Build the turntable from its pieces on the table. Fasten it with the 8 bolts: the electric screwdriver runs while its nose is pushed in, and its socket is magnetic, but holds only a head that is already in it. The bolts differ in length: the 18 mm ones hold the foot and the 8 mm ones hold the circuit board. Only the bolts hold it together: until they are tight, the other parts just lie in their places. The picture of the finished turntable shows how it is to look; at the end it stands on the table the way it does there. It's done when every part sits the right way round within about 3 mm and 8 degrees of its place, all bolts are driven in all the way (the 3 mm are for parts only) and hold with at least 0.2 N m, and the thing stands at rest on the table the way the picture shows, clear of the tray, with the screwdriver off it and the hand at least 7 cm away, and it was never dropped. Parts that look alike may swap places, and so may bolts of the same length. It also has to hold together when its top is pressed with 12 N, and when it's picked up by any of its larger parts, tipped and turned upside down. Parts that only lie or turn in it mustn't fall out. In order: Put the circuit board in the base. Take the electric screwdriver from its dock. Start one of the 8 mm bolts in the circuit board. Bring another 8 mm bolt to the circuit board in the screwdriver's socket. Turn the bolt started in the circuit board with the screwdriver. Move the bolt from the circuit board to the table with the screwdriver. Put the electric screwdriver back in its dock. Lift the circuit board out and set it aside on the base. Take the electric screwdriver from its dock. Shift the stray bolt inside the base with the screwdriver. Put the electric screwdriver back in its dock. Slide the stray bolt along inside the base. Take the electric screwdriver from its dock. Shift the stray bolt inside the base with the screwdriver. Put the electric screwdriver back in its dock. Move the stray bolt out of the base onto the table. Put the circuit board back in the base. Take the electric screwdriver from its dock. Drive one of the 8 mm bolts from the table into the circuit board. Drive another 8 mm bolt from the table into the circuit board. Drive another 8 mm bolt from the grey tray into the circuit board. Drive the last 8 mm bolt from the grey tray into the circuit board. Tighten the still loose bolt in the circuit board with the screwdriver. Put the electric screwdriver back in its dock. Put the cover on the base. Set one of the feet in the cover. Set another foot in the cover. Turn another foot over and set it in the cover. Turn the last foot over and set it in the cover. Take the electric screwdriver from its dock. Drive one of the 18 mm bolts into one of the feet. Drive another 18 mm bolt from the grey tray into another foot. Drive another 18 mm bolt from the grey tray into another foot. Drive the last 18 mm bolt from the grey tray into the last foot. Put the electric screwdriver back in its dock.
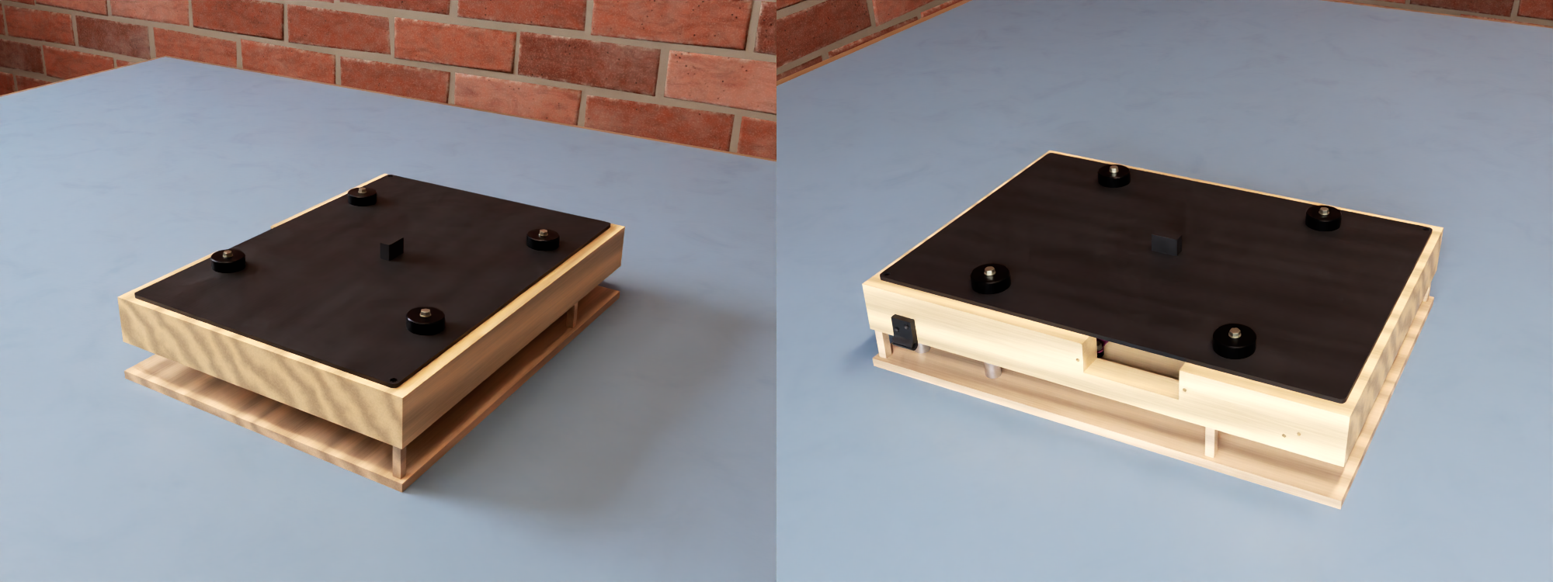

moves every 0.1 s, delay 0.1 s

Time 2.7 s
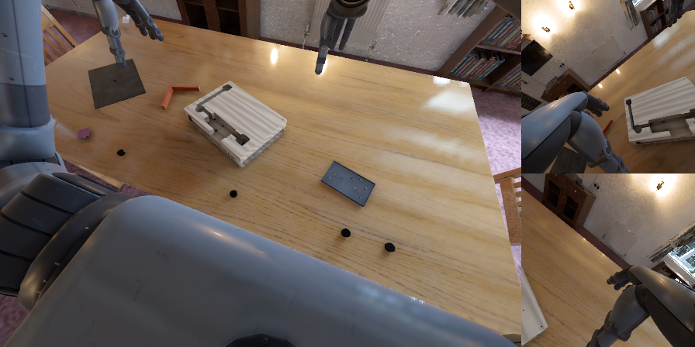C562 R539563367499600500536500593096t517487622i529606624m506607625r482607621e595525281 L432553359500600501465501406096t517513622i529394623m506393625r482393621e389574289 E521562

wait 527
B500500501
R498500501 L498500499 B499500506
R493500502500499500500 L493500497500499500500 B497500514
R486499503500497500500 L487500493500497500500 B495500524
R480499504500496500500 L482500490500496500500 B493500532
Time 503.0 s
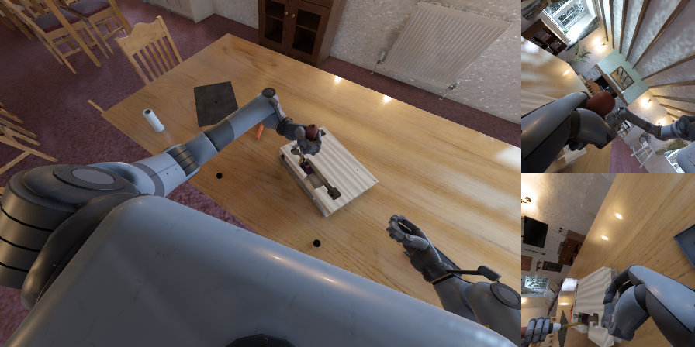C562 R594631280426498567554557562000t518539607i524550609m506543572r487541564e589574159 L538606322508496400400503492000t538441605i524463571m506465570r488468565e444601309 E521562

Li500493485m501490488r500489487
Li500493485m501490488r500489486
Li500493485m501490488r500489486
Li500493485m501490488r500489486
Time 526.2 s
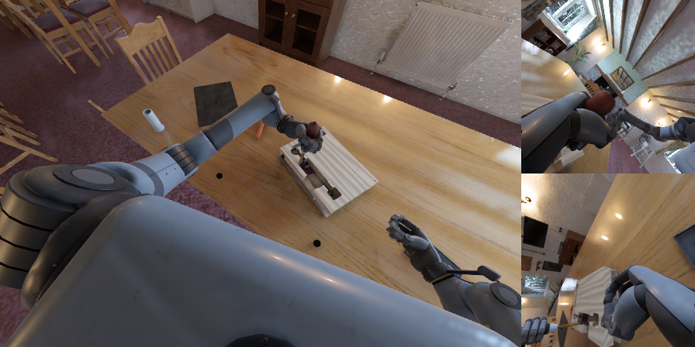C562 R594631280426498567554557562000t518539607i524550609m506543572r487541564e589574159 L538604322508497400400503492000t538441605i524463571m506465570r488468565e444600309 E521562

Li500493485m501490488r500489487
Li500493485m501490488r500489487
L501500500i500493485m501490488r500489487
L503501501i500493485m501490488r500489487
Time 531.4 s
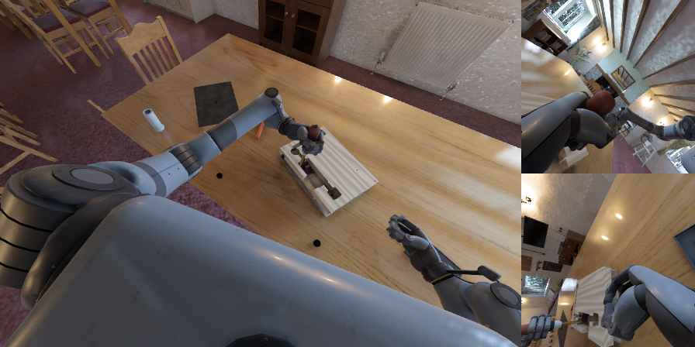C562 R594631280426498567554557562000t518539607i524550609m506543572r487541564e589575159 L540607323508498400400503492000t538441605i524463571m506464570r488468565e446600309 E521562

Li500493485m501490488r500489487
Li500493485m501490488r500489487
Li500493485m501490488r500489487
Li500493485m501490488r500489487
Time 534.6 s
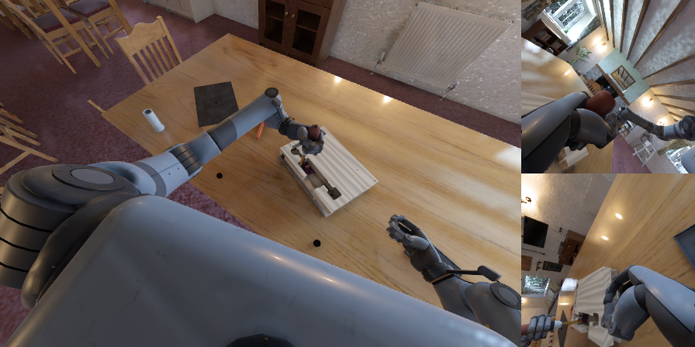C562 R594631280426498567554557562000t518539607i524550609m506543572r487541564e589575159 L540607323508498400400503492000t538441605i524463571m506465570r488468565e446600309 E521562

Li500493485m501490488r500489487
Li500493485m501490488r500489487
Li500493485m501490488r500489487
Li500493485m501490488r500489487
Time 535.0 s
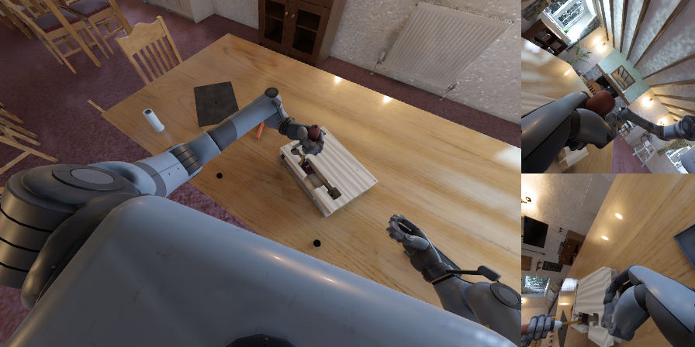C562 R594631280426498567555557562000t518539607i524550609m506543572r487541564e589575159 L540607323508498400400503492000t538441605i524463571m506465570r488468565e446600309 E521562

Li500493485m501490488r500489487
Li500493485m501490488r500489487
Li500493485m501490488r500489487
Li500493485m501490488r500489487
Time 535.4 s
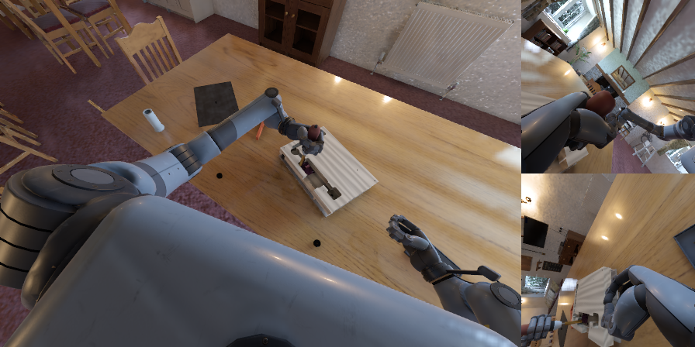C562 R594631280426498567554557562000t518539607i524550609m506543572r487541564e589575159 L540607323508498400400503492000t538441605i524463571m506465570r488468565e446600309 E521562

Li500493485m501490488r500489487
Li500493485m501490488r500489487
Li500493485m501490488r500489487
Li500493485m501490488r500489487
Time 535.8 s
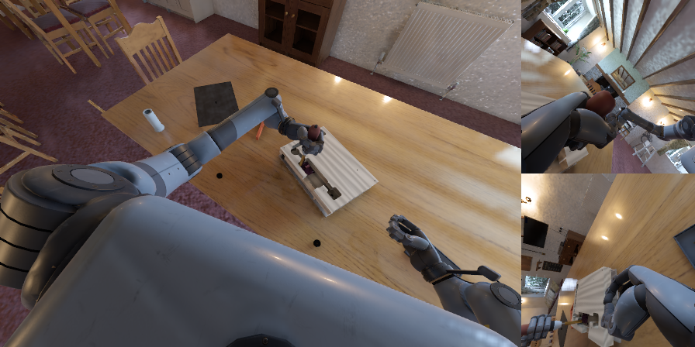C562 R594631280426498567554557562000t518539607i524550609m506543572r487541564e589575159 L540607323508498400400503492000t538441605i524463571m506465570r488468565e446600309 E521562

Li500493485m501490488r500489487
Li500493485m501490488r500489487
Li500493485m501490488r500489487
Li500493485m501490488r500489487
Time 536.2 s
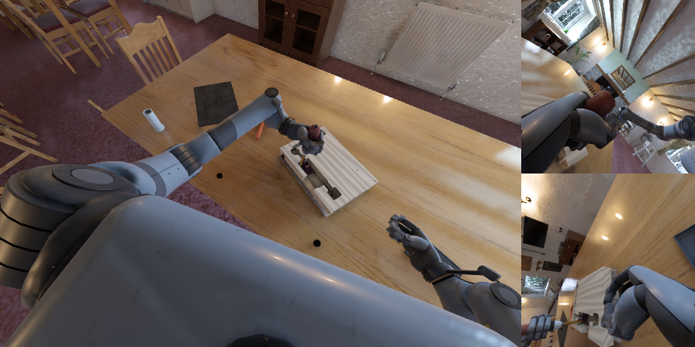C562 R594631280426498567554557562000t518539607i524550609m506543572r487541564e589575159 L540607323508498400400503492000t538441605i524463571m506465570r488468565e446600309 E521562

Li500493485m501490488r500489487
Li500493485m501490488r500489487
Li500493485m501490488r500489487
Li500493485m501490488r500489487
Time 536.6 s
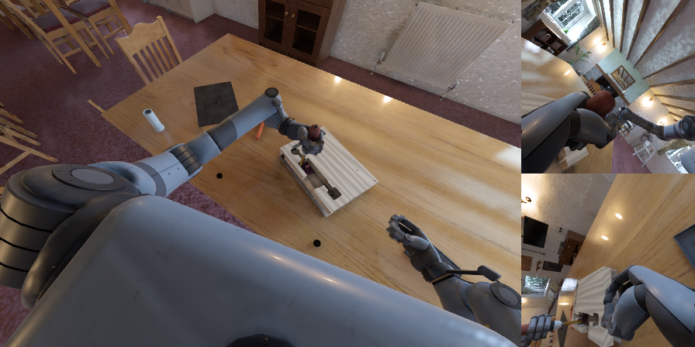C562 R594631280426498567554557562000t518539607i524550609m506543572r487541564e589575159 L540607323508498400400503492000t538441605i524463571m506465570r488468565e446600309 E521562

Li500493485m501490488r500489487
Li500493485m501490488r500489487
Li500493485m501490488r500489487
Li500493485m501490488r500489487
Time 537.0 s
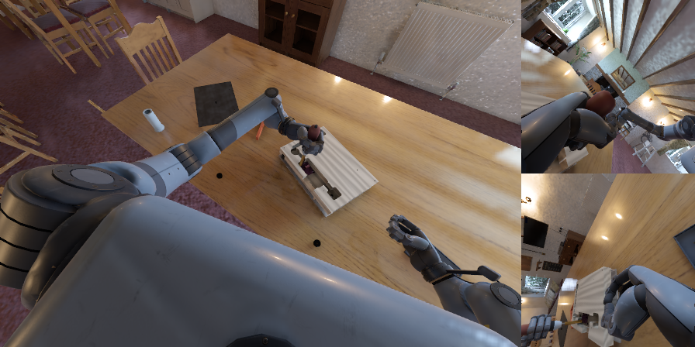C562 R594631280426498567554557562000t518539607i524550609m506543572r487541564e589575159 L540607323508498400400503492000t538441605i524463571m506465570r488468565e446600309 E521562

Li500493485m501490488r500489487
Li500493485m501490488r500489487
Li500493485m501490488r500489487
Li500493485m501490488r500489487
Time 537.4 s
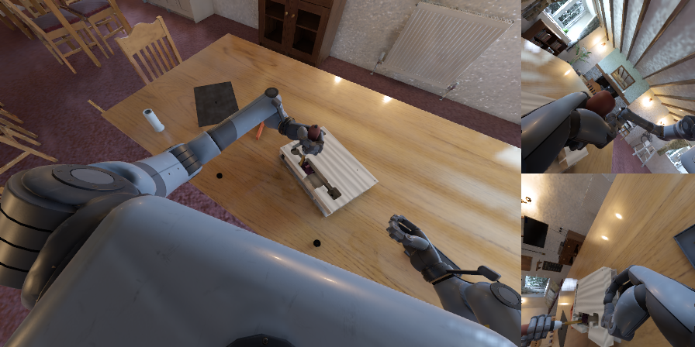C562 R594631280426498567555557562000t518539607i524550609m506543572r487541564e589575159 L540607323508498400400503492000t538441605i524463571m506465570r488468565e446600309 E521562

Li500493485m501490488r500489487
Li500493485m501490488r500489487
Li500493485m501490488r500489487
Li500493485m501490488r500489487
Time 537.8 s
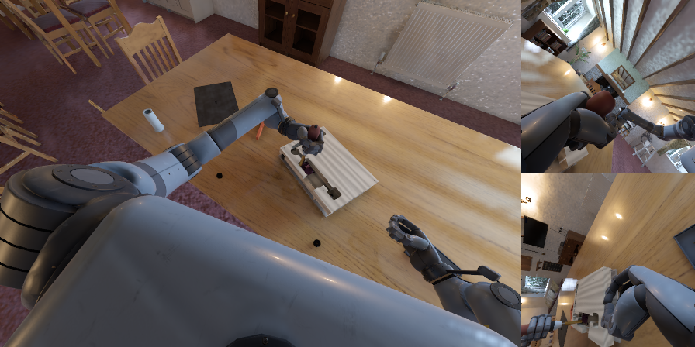C562 R594631280426498567554557562000t518539607i524550609m506543572r487541564e589575159 L540607323508498400400503492000t538441605i524463571m506465570r488468565e446600309 E521562

Li500493485m501490488r500489487
Li500493485m501490488r500489487
Li500493485m501490488r500489487
Li500493485m501490488r500489487
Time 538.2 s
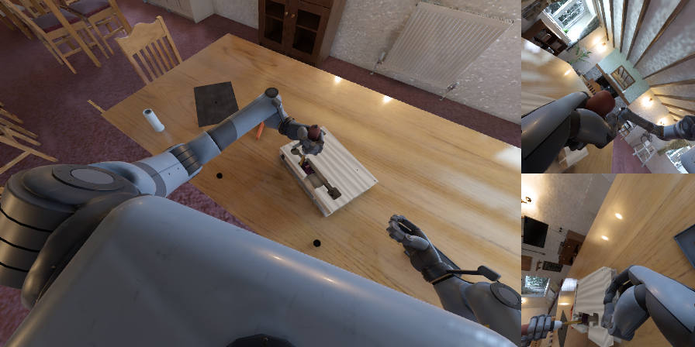C562 R594631280426498567555557562000t518539607i524550609m506543572r487541564e589575159 L540607323508498400400503492000t538441605i524463571m506465570r488468565e446600309 E521562

Li500493485m501490488r500489487
Li500493485m501490488r500489487
Li500493485m501490488r500489487
Li500493485m501490488r500489487
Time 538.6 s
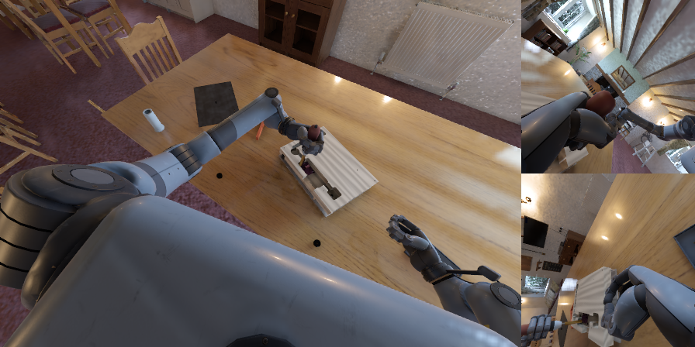C562 R594631280426498567554557562000t518539607i524550609m506543572r487541564e589575159 L540607323508498400400503492000t538441605i524463571m506465570r488468565e446600309 E521562

Li500493485m501490488r500489487
Li500493485m501490488r500489487
Li500493485m501490488r500489487
Li500493485m501490488r500489487
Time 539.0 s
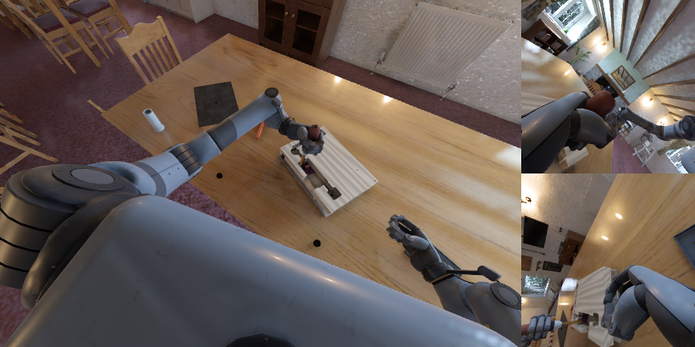C562 R594631280426498567555557562000t518539607i524550609m506543572r487541564e589575159 L540607323508498400400503492000t538441605i524463571m506465570r488468565e446600309 E521562

Li500493485m501490488r500489487
Li500493485m501490488r500489487
Li500493485m501490488r500489487
Li500493485m501490488r500489487
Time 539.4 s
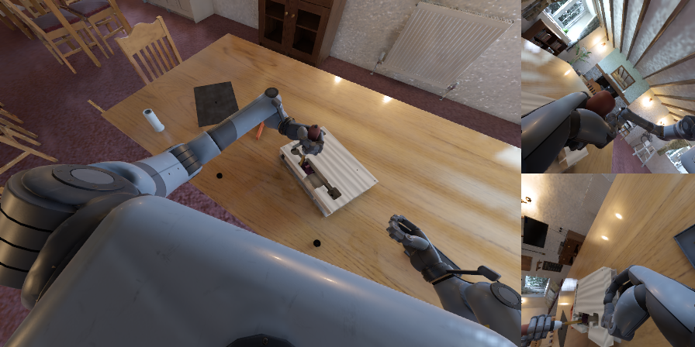C562 R594631280426498567554557562000t518539607i524550609m506543572r487541564e589575159 L540607323508498400400503492000t538441605i524463571m506465570r488468565e446600309 E521562

Li500493485m501490488r500489487
Li500493485m501490488r500489487
Li500493485m501490488r500489487
Li500493485m501490488r500489487
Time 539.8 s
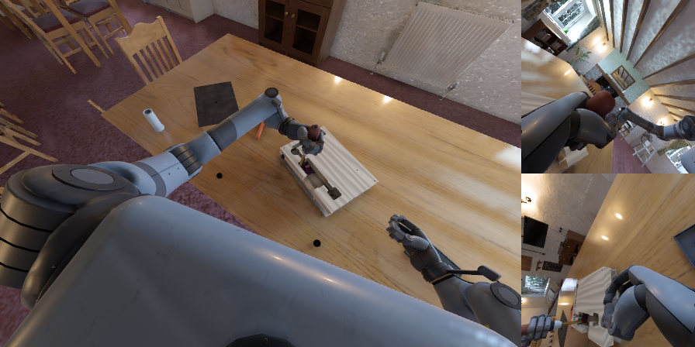C562 R594631280426498567554557562000t518539607i524550609m506543572r487541564e589575159 L540607323508498400400503492000t538441605i524463571m506465570r488468565e446600309 E521562

Li500493485m501490488r500489487
Li500493485m501490488r500489487
Li500493485m501490488r500489487
Li500493485m501490488r500489487
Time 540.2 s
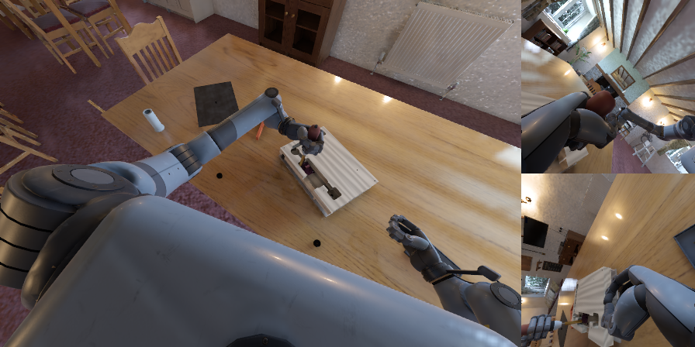C562 R594631280426498567555557562000t518539607i524550609m506543572r487541564e589575159 L540607323508498400400503492000t538441605i524463571m506465570r488468565e446600309 E521562

Li500493485m501490488r500489487
Li500493485m501489488r500489487
Li500493485m501489488r500489487
Li500493485m501490488r500489487
